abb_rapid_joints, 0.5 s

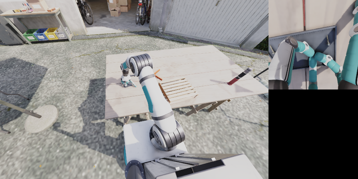R joints -13 56 79 0 45 -115, 676 139 760, 0 0 -100, -61 79 0, 5, tips 0 -10 130, 108 -35 133, 7 8 130, -7 8 130, -108 -35 133. Torso joints 637. Base. Head -11 55. Camera 14 174 1573, 57 -11 -82, -18 -98 0
MoveAbsJ [-12.7,55.9,78.7,0.2,45.1,-115.0], vmax, fine, tool0;
g_MoveTo 4.9;
Set_thumb [0.0,-10.1,130.2];
Set_index [108.2,-35.2,133.1];
Set_middle [7.2,7.7,130.1];
Set_ring [-6.9,8.2,130.2];
Set_little [-108.2,-35.0,133.3];
Set_torso [637.1];
Set_base [0.0,0.0,0.0];
Set_head [-10.6,54.7];

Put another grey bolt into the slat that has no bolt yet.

MoveAbsJ [-12.7,55.3,79.4,0.1,45.2,-114.9], vmax, fine, tool0;
g_MoveTo 4.6;
Set_thumb [0.0,-10.1,130.4];
Set_index [101.3,-32.9,138.8];
Set_middle [5.2,8.4,131.0];
Set_ring [-5.1,9.0,130.4];
Set_little [-104.7,-34.3,136.8];
